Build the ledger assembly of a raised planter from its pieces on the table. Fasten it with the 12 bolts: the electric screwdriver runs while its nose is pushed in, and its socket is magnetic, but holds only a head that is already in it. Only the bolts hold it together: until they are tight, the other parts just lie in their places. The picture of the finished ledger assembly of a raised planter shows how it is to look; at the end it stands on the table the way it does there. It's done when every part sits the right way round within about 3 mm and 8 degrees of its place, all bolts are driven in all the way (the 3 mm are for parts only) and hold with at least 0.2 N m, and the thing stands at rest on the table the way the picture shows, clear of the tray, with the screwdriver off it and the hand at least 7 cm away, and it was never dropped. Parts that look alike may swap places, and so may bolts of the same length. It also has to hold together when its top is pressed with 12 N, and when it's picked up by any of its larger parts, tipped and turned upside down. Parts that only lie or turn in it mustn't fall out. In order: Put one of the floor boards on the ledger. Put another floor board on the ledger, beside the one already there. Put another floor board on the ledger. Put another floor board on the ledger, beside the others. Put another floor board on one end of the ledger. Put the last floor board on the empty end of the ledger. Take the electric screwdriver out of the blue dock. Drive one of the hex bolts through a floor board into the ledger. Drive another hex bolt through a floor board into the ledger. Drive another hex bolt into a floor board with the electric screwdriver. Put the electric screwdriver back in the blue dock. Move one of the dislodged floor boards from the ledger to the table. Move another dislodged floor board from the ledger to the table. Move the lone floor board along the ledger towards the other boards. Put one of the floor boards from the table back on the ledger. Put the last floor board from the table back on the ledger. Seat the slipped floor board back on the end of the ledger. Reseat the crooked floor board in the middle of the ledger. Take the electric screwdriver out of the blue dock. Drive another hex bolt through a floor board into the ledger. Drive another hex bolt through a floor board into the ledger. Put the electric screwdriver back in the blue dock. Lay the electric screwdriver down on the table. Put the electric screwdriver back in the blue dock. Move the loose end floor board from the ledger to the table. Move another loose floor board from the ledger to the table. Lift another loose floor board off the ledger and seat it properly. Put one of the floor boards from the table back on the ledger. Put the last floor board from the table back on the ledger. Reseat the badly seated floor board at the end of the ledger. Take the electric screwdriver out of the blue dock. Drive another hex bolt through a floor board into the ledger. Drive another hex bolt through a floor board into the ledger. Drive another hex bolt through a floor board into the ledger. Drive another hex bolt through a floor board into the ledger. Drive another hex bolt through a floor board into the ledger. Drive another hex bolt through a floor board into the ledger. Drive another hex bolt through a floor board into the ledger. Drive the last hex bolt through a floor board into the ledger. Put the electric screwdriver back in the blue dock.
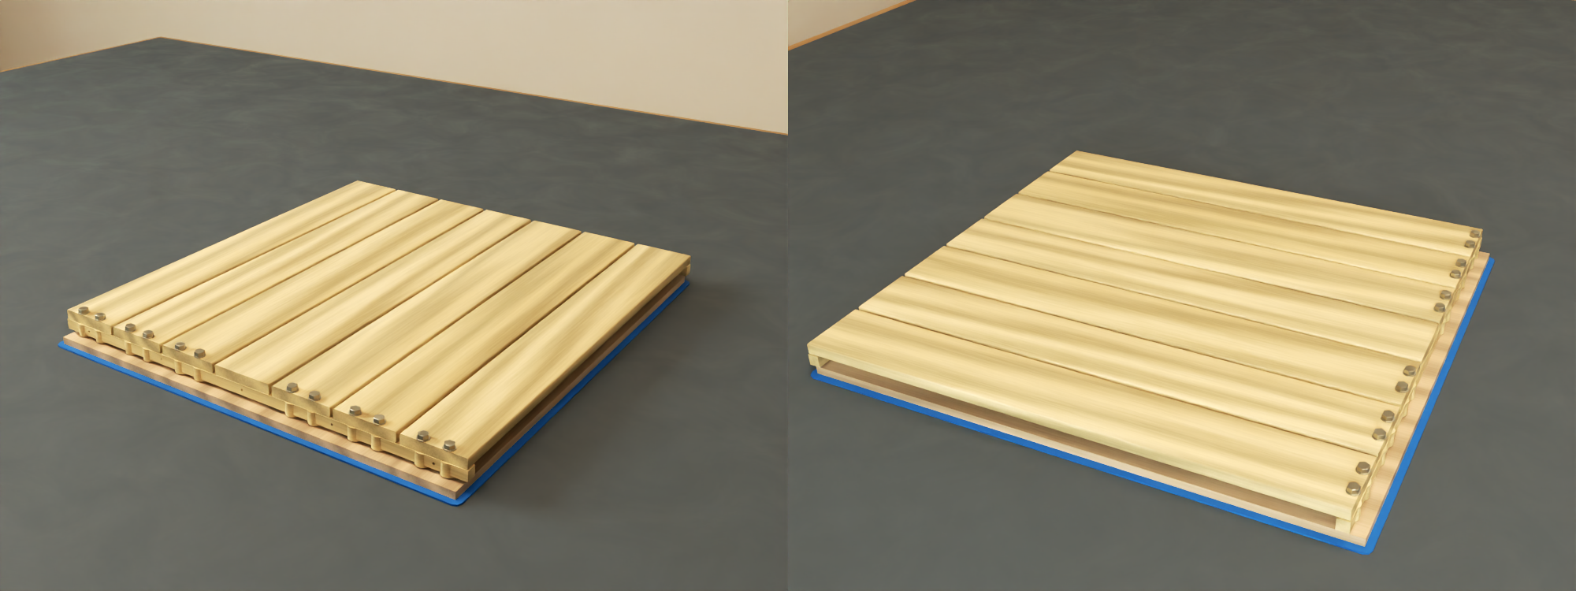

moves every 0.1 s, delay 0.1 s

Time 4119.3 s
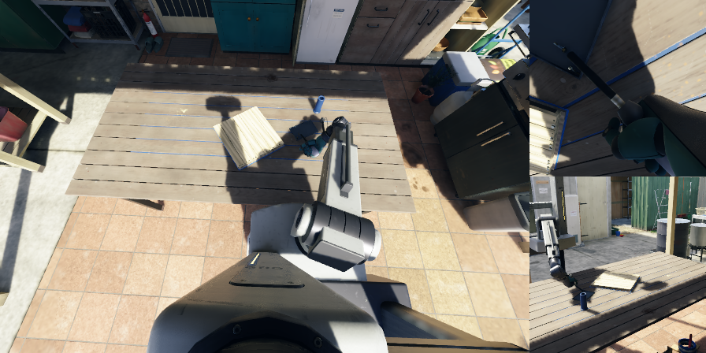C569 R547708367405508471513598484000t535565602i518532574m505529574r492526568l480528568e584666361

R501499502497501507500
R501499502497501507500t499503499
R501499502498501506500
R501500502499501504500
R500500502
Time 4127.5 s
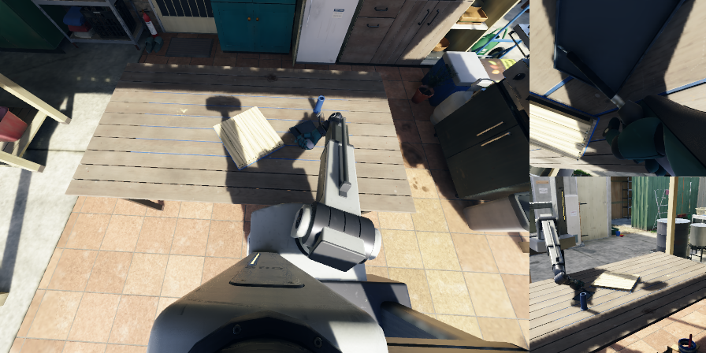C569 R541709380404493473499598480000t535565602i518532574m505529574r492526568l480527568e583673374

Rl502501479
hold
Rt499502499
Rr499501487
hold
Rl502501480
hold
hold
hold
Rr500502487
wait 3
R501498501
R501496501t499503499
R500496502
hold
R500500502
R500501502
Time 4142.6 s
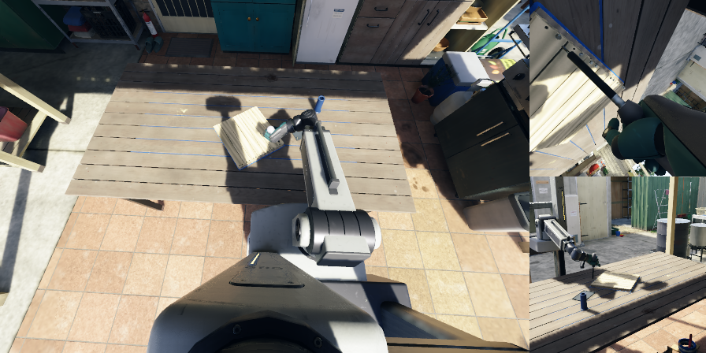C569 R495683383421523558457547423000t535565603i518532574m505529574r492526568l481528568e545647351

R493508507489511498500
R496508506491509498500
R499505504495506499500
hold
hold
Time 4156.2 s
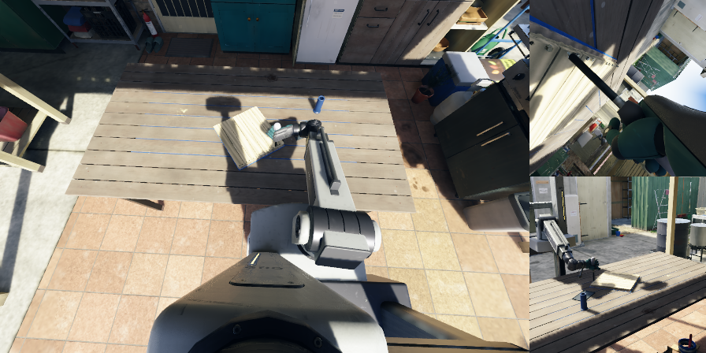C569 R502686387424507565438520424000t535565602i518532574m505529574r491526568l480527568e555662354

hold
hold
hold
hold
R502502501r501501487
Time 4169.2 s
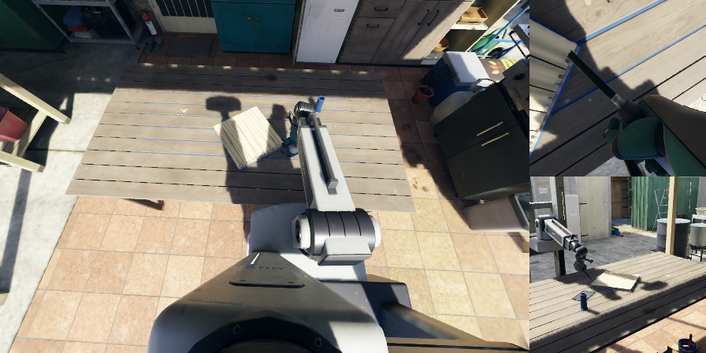C569 R522696353429543444561577481000t535565602i518532574m505529574r492526568l480528568e542644360

R523501506502481497500
R523500507501481498500
R524500508501482498500
R524500509501482498500
R524499511501481499500
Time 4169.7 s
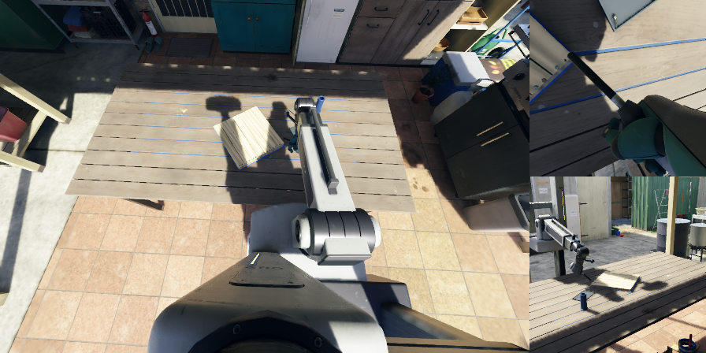C569 R537696356456547423566575507000t535565602i518532574m505529574r492526568l480527568e543644366

R523499513501481499500
R523499515500481499500
R522498516499481499500
R521499518499481500500
R520500519499481500500
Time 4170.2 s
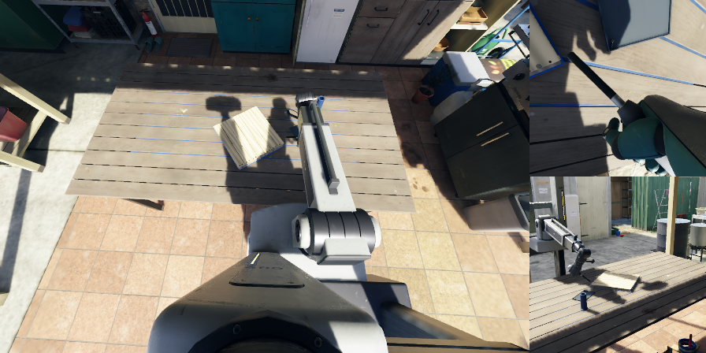C569 R549696362483546413561574527000t535565602i518532574m505529574r492526568l480527568e543644374

R520501520499481500500
R519501521499481500500
R517500521498481500500
R515499522498481500500
R515500523498481501500
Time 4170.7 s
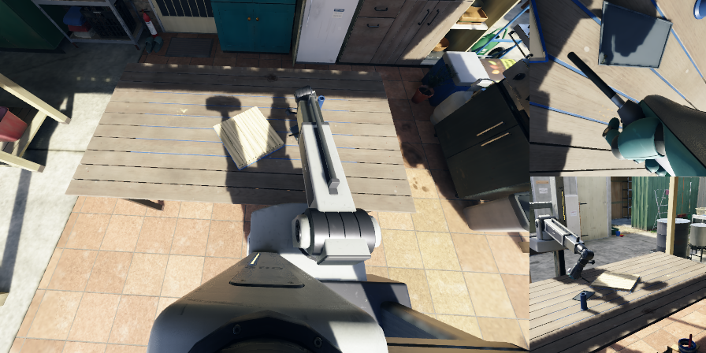C569 R560696373514542410548576543000t535565602i518532574m505529574r492526568l480527568e543645382

R515501524497481501500t499502498
R513501523497482501500
R511501524497482501500
R509501524497481501500
R508501524497481501500
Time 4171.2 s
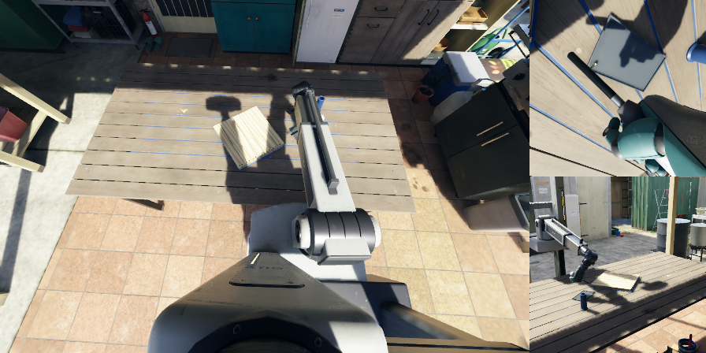C569 R568696386544536418530580551000t535566601i518532574m505529574r492526568l480527568e541647391

R506501523496482500500t499502500l502501480
R505502524496482500500
R503503524496481501500
R502504525496481501500
R500505525495482500500
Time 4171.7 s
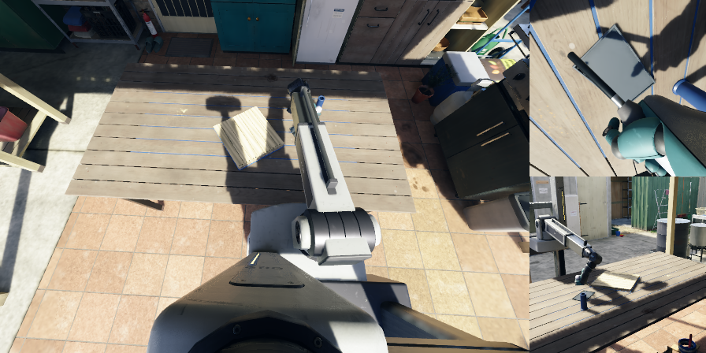C569 R571697401571530437510585551000t536565602i518532574m505529574r492526568l480528568e537650397

R498505524495482500500t498502499
R496505522495482500500
R495505521495482500500
R494505519495482500500
R492505518495482500500
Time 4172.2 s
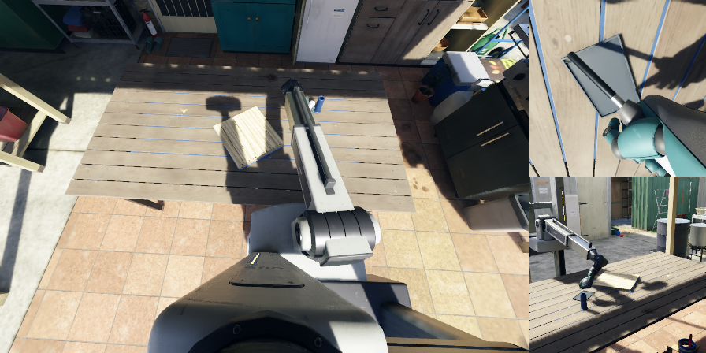C569 R570699413588524458496590543000t535565602i518532574m505529574r492526568l480528568e530655401

R491505518495482499500
R490507517495482499500
R488509516494482498500
R487509514494483498500
R487509513494483498500
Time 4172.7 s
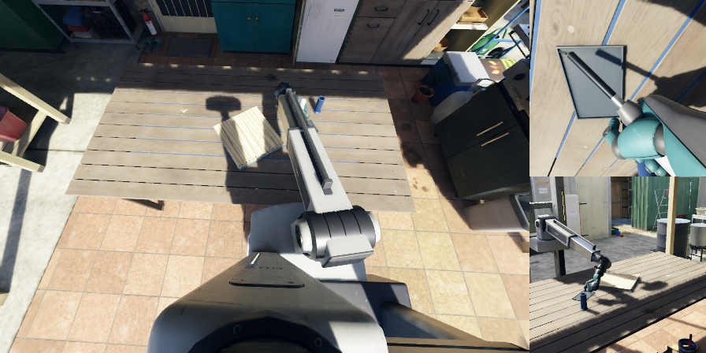C569 R564703423598517487487595530000t535565602i518532574m505529574r492526568l480528568e522660401

R486510512494483498500
R489511508495486498500
R493510505497490499500
R496506502499495500500t499502498
R499502501
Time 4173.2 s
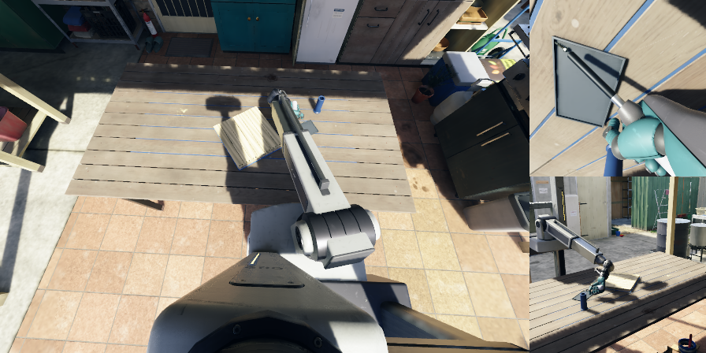C569 R558709429599512510486597518000t535565602i518532574m505529574r492526568l480528568e517666399

hold
Rr499502487
hold
Rt499501500
hold
hold
hold
hold
hold
hold
Rr500502487
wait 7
Rl501501480
hold
Rt499502499
Rl502501480
hold
R501499499500501499500
R501497498500502495500
R501497498500503493500
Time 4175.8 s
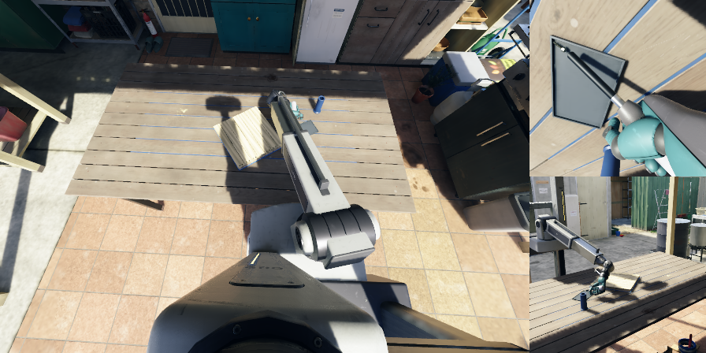C569 R558708428599509509490598518000t535565602i518532574m505529574r492526568l480527568e516667399

R501497498501504492500
R502498498501504492500
R501498499501504492500
R501497499501503492500
R501497499500503492500
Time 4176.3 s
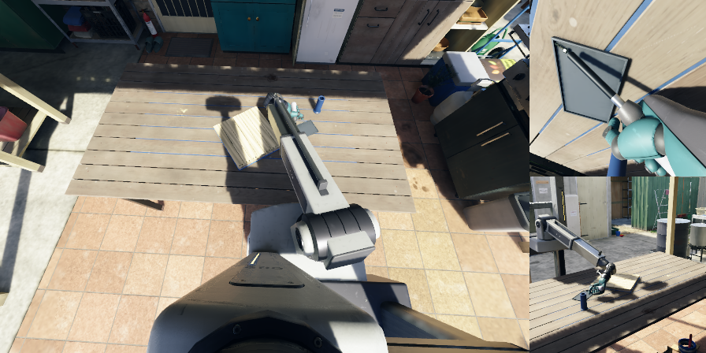C569 R558706427600493503507598520000t535565602i518532574m505529574r492526568l480527568e512673401

R501498498500504492500
R501498498501504492500
R501498499501503494500l502501480
Rr500502488
R501500500
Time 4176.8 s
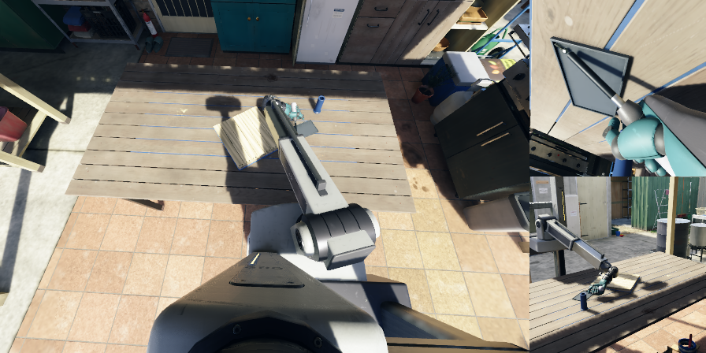C569 R559705426598481497519596521000t535565602i518532574m505529574r492526568l480527568e509677403

R501501499
hold
R501501500
hold
R501501500
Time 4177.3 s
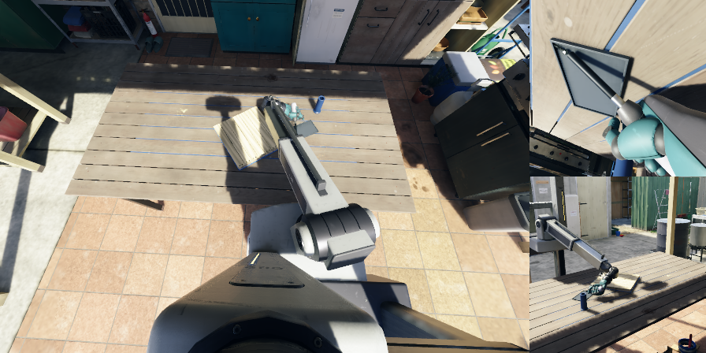C569 R559706426598481497519596521000t535565602i518532574m505529574r492526568l480528568e509678403

R501501500
R502501500
R502501500
R502501500
hold
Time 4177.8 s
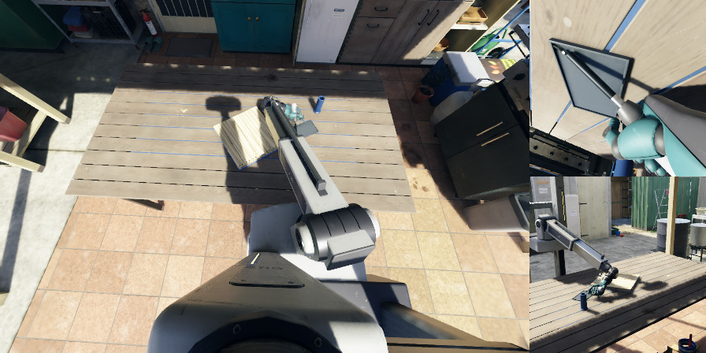C569 R559706426598481497519596520000t535565602i518532574m505529574r492526568l480528568e510678403

R501501499
R501502499
R502502500
R501499500
Rt499503499
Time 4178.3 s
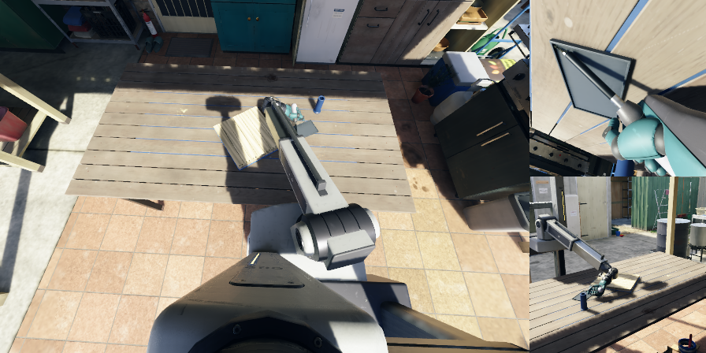C569 R559707425598481497519596519000t535565602i518532574m505529574r492526568l480528568e510679403

hold
hold
hold
Rt499503498r499501487
hold
hold
hold
hold
hold
Rr500501487
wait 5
Rt499503498
hold
hold
Rr500502488
hold
hold
Rl502501481
R500500500501499500500
R500500499501498500500
R500500498
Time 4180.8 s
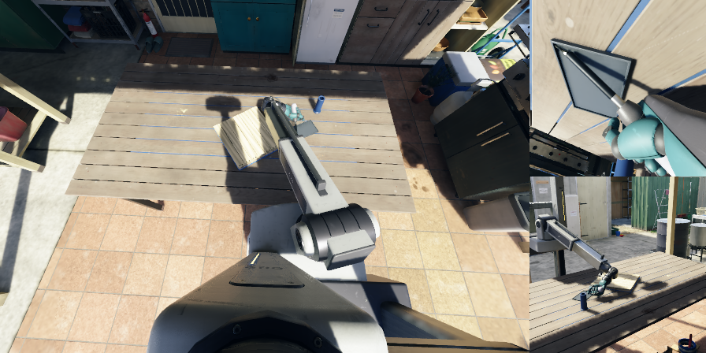C569 R559707425598481499519596520000t536565602i518532574m505529574r492526568l480528568e510678402

R500499498501499500500
hold
R500500499t498503498
R499500500
R498500500
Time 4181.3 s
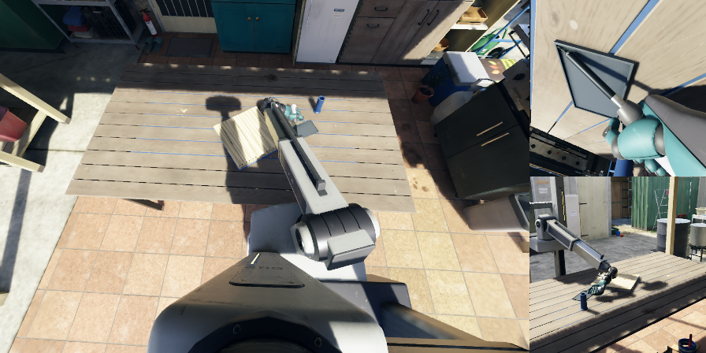C569 R558706425598481499519596521000t535566601i518532574m505529574r492526568l480528568e509678401

hold
R500500500t499503499r500501487
hold
hold
hold
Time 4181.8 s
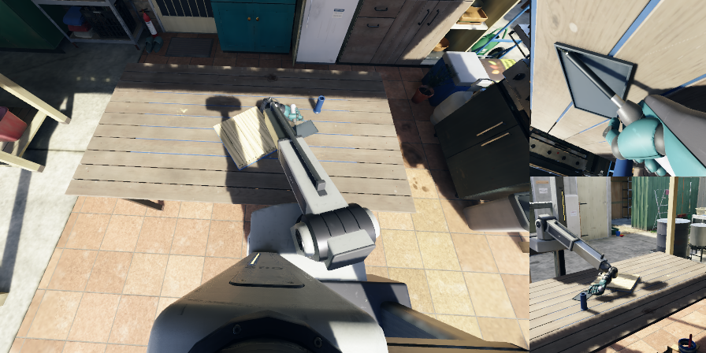C569 R558706424598481499519596521000t535565602i518532574m505529574r492526568l480528568e509678401

hold
hold
hold
hold
Rt499503498
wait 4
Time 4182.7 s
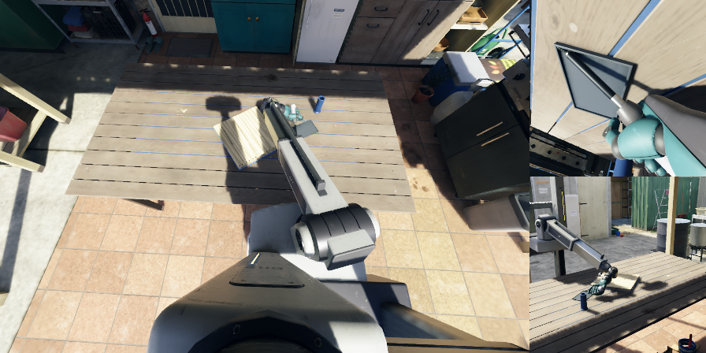C569 R558706424598481499519596521000t535565602i518532574m505529574r492526568l480528568e509678401

hold
Rl501501481
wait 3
Rl502501481
Rt498502499
hold
hold
Rl502501480
hold
hold
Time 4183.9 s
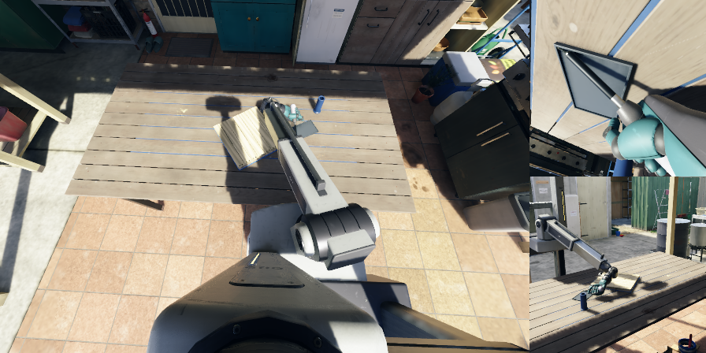C569 R558706424598481499519596521000t535565602i518532574m505529574r492526568l480528568e509678401

hold
Rt499502499
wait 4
Rr500502487
Rt499503498
R500500500
R496500500501496500500
R492500499501491500500
R494499498501494497500
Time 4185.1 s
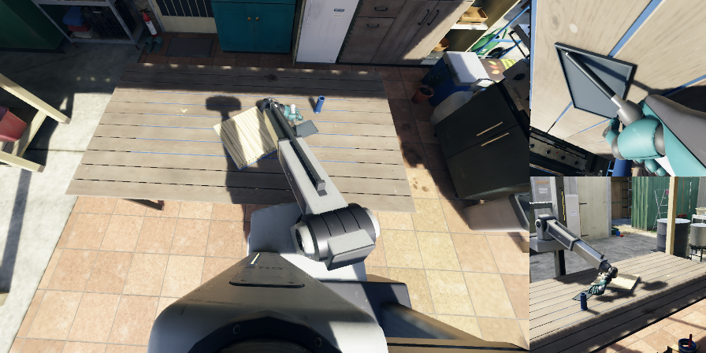C569 R556706425598480503518596522000t535565602i518532574m505529574r492526568l480528568e507678397

R498498497502499495500
R500501500500499502500
R501504502498496510500
R502502501499497507500
R501498499501500498500
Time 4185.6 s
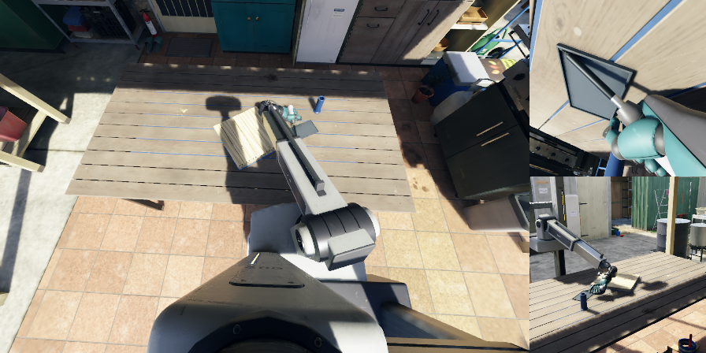C569 R555707425598485510513597521000t535565602i518532574m505529574r492526568l480527568e508677396

R501498498502501496500t499502499
hold
R501500499
Rl502501481
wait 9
Rr500501487
hold
hold
hold
hold
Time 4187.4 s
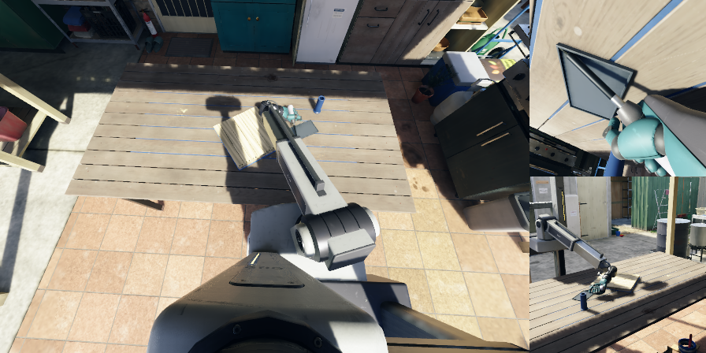C569 R555706425598481508517596522000t535565602i518532574m505529574r492526568l480527568e507678396

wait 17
Rr500502487
R498500500500497500500
R491500500500490500500
R488500498501486500500
R491499496501489500500
R495499496500493501500
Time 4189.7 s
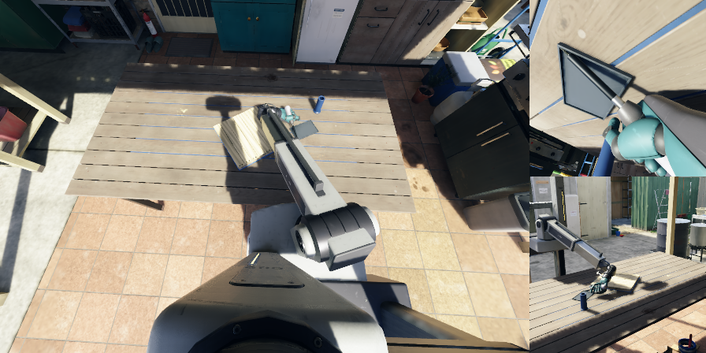C569 R550706425595481523514596525000t535565602i518532574m505529574r492526568l480527568e505678389

R496499497500494501500
R497498498500495500500
R499497498
R501498498
R502498498
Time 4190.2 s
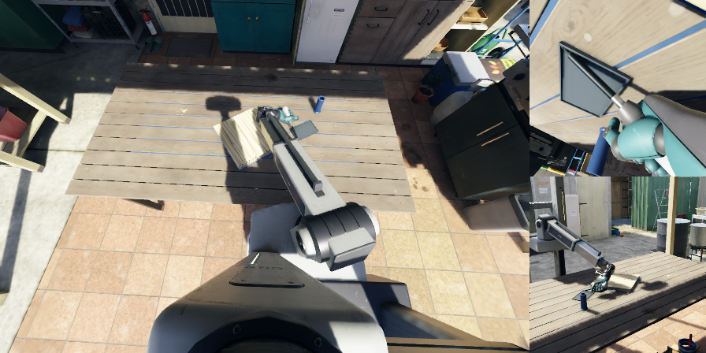C569 R549705424594480528512596526000t535565602i518532574m505529574r492526568l480527568e504677385

R502498499
hold
hold
hold
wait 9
R501499501
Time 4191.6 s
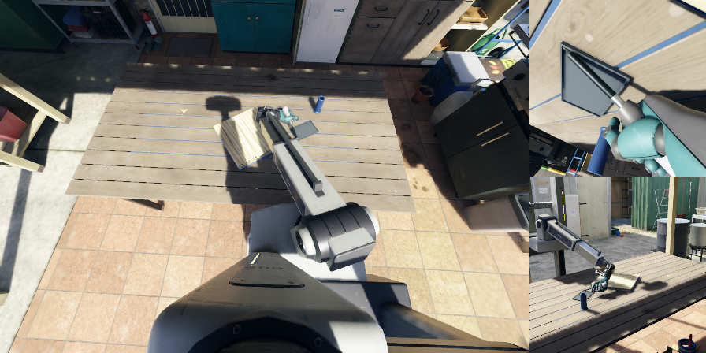C569 R549705424594480528512596526000t535566602i518532574m505529574r492526568l480527568e504677385

R500498502r500501487
R500495504t498502500
R499493507
R498494511
R498495513
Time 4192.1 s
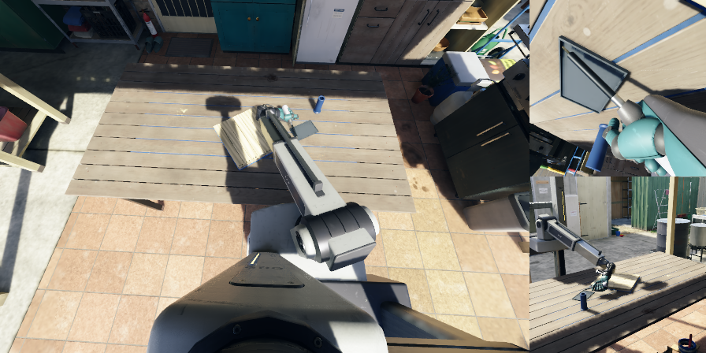C569 R548703427594480528512596526000t535565603i518532574m505529574r492526568l480527568e503675388

R499497510
Rt499502498
hold
hold
hold
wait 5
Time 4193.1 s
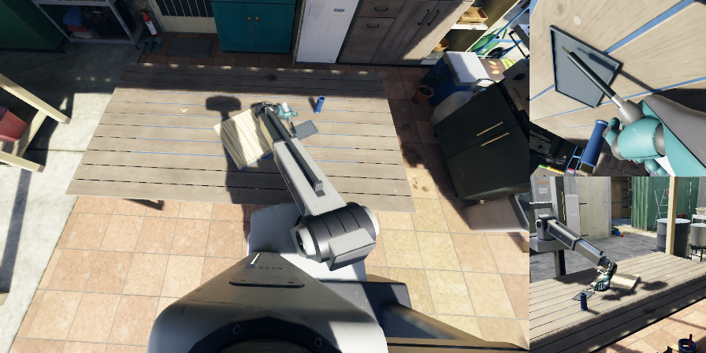C569 R548702429594480528513596526000t535565602i518532574m505529574r492526568l480527568e503675390

hold
hold
hold
hold
hold
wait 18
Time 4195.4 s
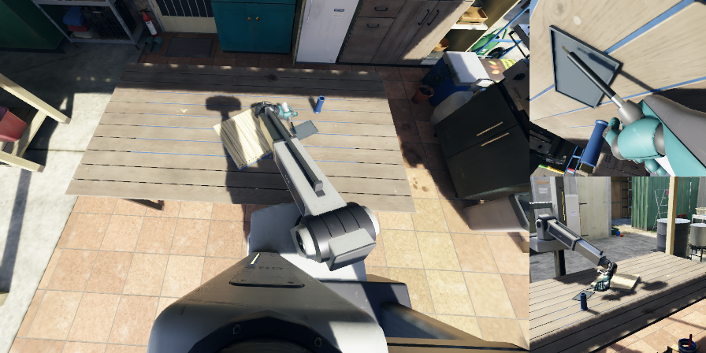C569 R548702429594480528513596526000t535565602i518532574m505529574r492526568l480527568e503675390

hold
Rr499502487
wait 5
R501499500500500501500
R502492498503502502500r500502487
R503484495506504504500
R503478491509505506500
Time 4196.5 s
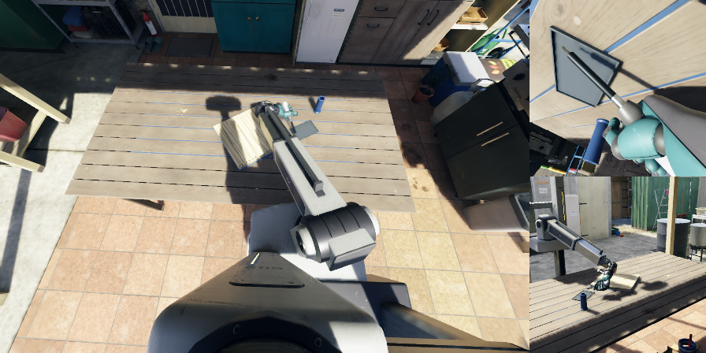C569 R548698428596482523510594531000t535565602i518532574m505529574r492526568l480527568e503671389

R503476488512507508500
R502477485514508508500
R500479484514508508500
R499483482514507508500
R499486482514508508500
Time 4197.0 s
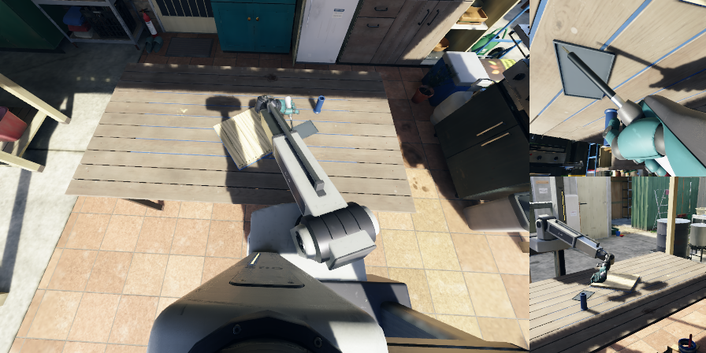C569 R548688419599492508503586552000t535565602i518532574m505529574r492526568l480528568e505658382

R499488481514508508500
R499490480513508508500
R499491477513508508500
R499492476514508508500
R500493475514508508500
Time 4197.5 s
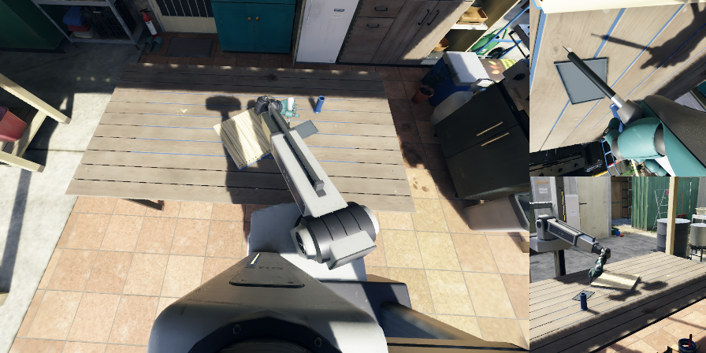C569 R547683407600506493501569572000t535565602i518532574m505529574r492526568l480528568e505651370

R500496475514508508500r500501487
R500499474514508508500
R500501474513508508500
R500503475513508508500
R500507477513508508500
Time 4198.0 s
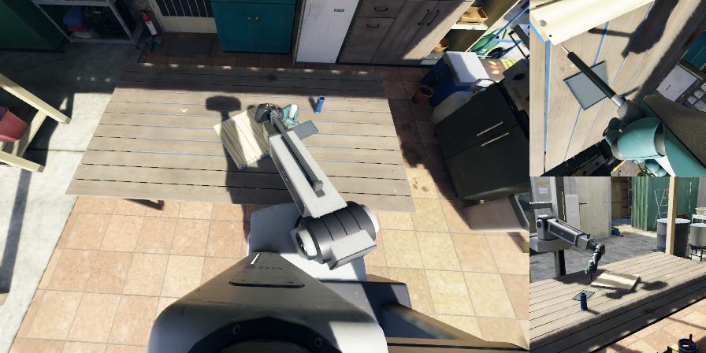C569 R547684392596524483504548587000t535565602i518532574m505529574r492526568l480528568e507647356

R500509481511506506500
R500508487507504505500l503501480
R500505493504503503500
hold
Rl502501480
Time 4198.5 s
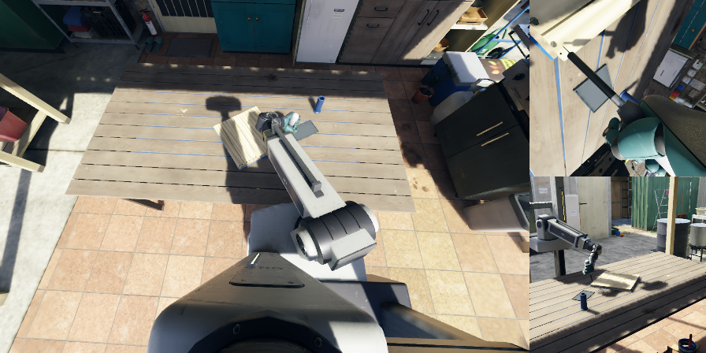C569 R546687386592533480507537592000t535565602i518532574m505529574r492526568l481528568e508649350

hold
hold
Rl502501481
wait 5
Rl501501481
hold
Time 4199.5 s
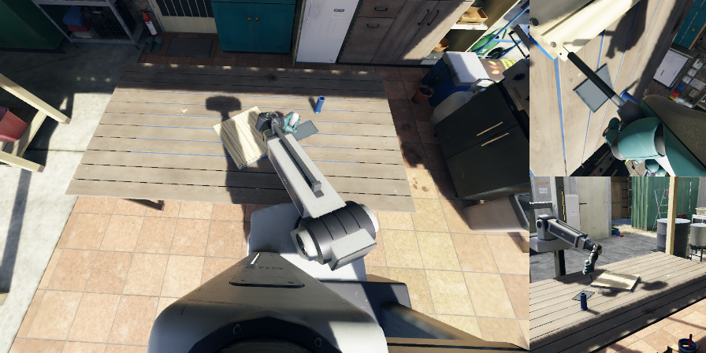C569 R546687386592533479507538592000t535565602i518532574m505529574r492526568l480527568e508649350

hold
R501500501l502501481
R504501501499500501500
R506502500
R506502500
R504502501
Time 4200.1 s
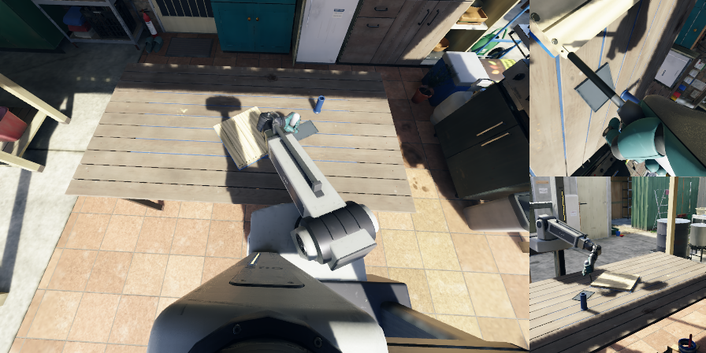C569 R548688386592533479507539592000t535565602i518532574m505529574r492526568l480528568e509649350

R503501501
hold
hold
R501501501
hold
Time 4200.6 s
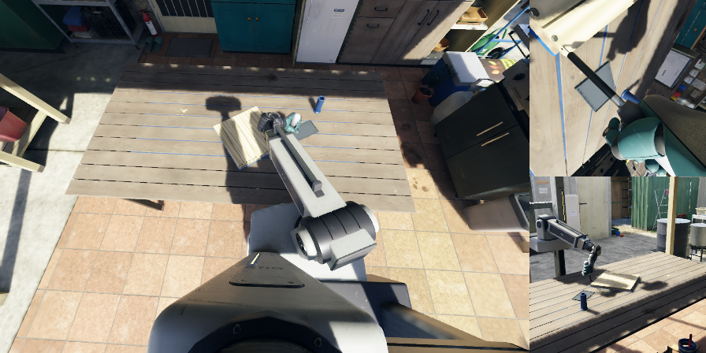C569 R548689386592533479507538592000t535565602i518532574m505529574r492526568l480528568e510650350

R501501502
hold
R502500501r500502487
R502501501
hold
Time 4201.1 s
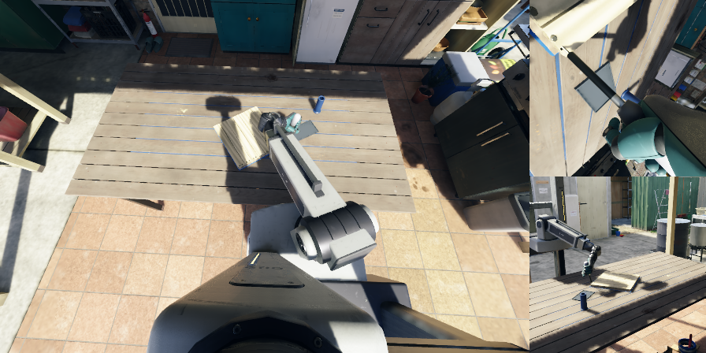C569 R549689386592533479507539592000t535565602i518532574m505529574r492526568l480528568e510650351

R501500501
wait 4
Rr499501487
hold
R500499500
R500498500
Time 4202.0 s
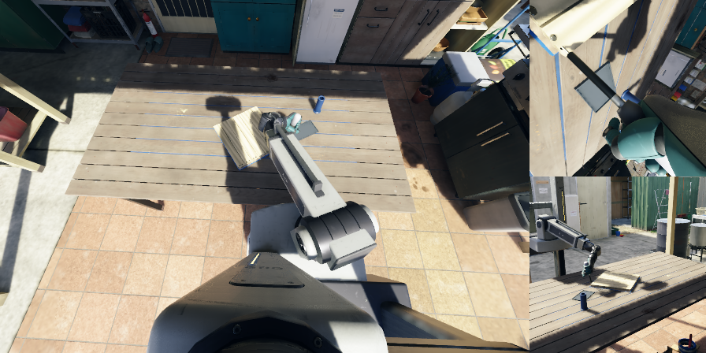C569 R549689386592533479507539592000t535565602i518532574m505529574r491526568l480528568e510650351

R501498501
hold
hold
hold
Rr500502487
Rt500502499
hold
hold
Rt499502499l502501480
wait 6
R501499500t498502499
R501500499500500501500
R501500498
